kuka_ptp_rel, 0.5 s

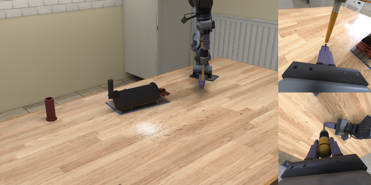R joints 73 11 -101 77 -65 -15 100, 483 1 271, 7 10 -99, -81 58 0, 36. L joints 26 13 -91 40 21 18 -130, 473 10 68, 58 -69 -43, -76 -64 0, 2. Torso joints 667. Base. Camera 1430 -1188 647, -71 59 -38, 64 77 -1

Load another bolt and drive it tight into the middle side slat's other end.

R: PTP_REL {A1 -0.62, A2 -0.05, A3 -0.31, A4 -0.55, A5 0.69, A6 -0.27, A7 -0.57}
R: GRIP(0.0)
L: GRIP(0.0)
